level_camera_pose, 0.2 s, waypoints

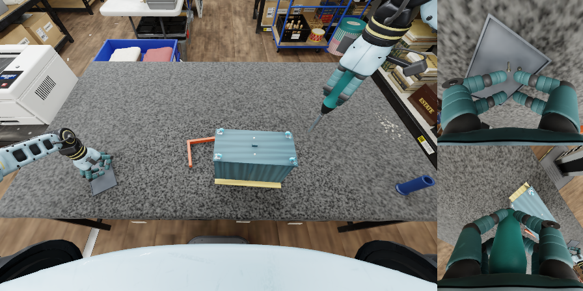R 287 299 332, -1 100 1, -71 0 -71, 7, tips 22 -11 128, 19 12 129, -19 6 127, -19 -8 128. L -486 688 300, 14 99 -6, 46 -1 89, 8, tips 19 12 109, 19 -12 109, -19 -12 109, -19 12 109. Base. Head 0 58. Camera 1459, 0 85 53, 100 0 0
R572575333499600501429500429007t500500500i500500500m500500500r500500500 L379672325514599494546499589008t500500500i500500500m500500500r500500500 B500500500 E500500

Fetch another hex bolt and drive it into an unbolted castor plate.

R572575333499600501429500429000t497520489i500467478m500474480r500529479 L379673325521597507542484589008r500499500
